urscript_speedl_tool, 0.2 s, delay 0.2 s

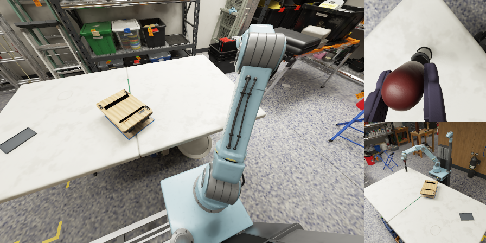R 389 385 615, 45 89 -11, -18 -4 -98, 34. Base. Camera 615, 0 78 62, 100 0 0

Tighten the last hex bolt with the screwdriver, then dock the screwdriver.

speedl(in_tool([0.082, 0.003, -0.156, 0.00, 0.00, 0.00]), a=5)
rq_move(166)
set_base([0.000, 0.000, 0.00])
